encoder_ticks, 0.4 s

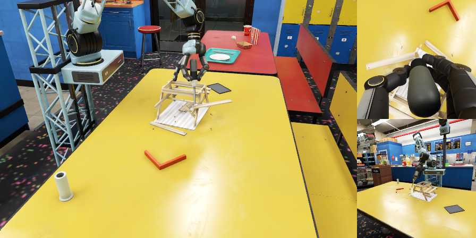R joints 35 32 51 119 -60 60 -138, 624 -52 244, 6 -40 -91, -98 -20 2, 24, tips 0 -21 175, 30 20 177, 0 26 178, -30 95 176. Torso joints 510. Base. Camera 729 -1325 729, -13 86 -49, 99 14 -1
2450,2416,2634,3407,1360,2728,475,24,0,-21,175,30,20,177,0,26,178,-30,95,176,510,0,0,2048

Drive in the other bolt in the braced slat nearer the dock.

2451,2415,2635,3407,1361,2729,474,9,0,3,165,30,1,169,0,5,170,-30,95,176,510,0,0,2048
